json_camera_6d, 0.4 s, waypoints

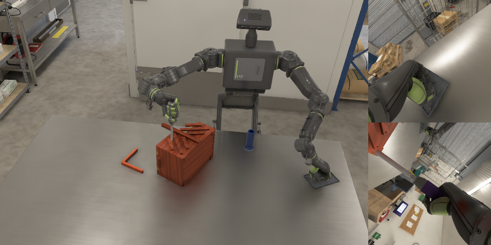R -50 -14 1552, 10 70 -71, 99 2 16, 0, tips 35 63 103, 20 37 69, 6 36 68, -9 33 64, -20 38 54. L 667 291 1826, 0 86 51, -98 -9 15, 1, tips 18 -35 107, 19 -58 107, 6 -44 74, -10 -40 66, -21 -40 59. Base. Camera 2090, 1 -80 -60
{"right": {"position": [-0.050, -0.014, 1.552], "rotation": [-0.124, 0.718, 0.685, 0.987, 0.022, 0.157], "gripper": 0.000, "thumb": [0.035, 0.063, 0.103], "index": [0.020, 0.037, 0.069], "middle": [0.006, 0.036, 0.068], "ring": [-0.009, 0.033, 0.064], "little": [-0.020, 0.038, 0.054]}, "left": {"position": [0.667, 0.291, 1.826], "rotation": [-0.173, 0.500, -0.848, -0.985, -0.086, 0.150], "gripper": 0.001, "thumb": [0.018, -0.035, 0.107], "index": [0.019, -0.058, 0.107], "middle": [0.006, -0.044, 0.074], "ring": [-0.010, -0.040, 0.066], "little": [-0.021, -0.040, 0.059]}, "base": [0.000, 0.000, 0.000]}

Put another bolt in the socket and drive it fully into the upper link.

{"right": {"position": [-0.050, -0.014, 1.552], "rotation": [-0.131, 0.712, 0.690, 0.986, 0.022, 0.164], "gripper": 0.000, "thumb": [0.034, 0.067, 0.101], "index": [0.021, 0.044, 0.057], "middle": [0.006, 0.044, 0.058], "ring": [-0.009, 0.042, 0.053], "little": [-0.020, 0.038, 0.054]}, "left": {"position": [0.666, 0.299, 1.828], "rotation": [-0.173, 0.502, -0.848, -0.985, -0.094, 0.145], "gripper": 0.000, "thumb": [0.018, -0.035, 0.107], "index": [0.019, -0.058, 0.107], "middle": [0.006, -0.044, 0.073], "ring": [-0.010, -0.040, 0.067], "little": [-0.021, -0.040, 0.058]}, "base": [0.000, -0.001, 0.000]}
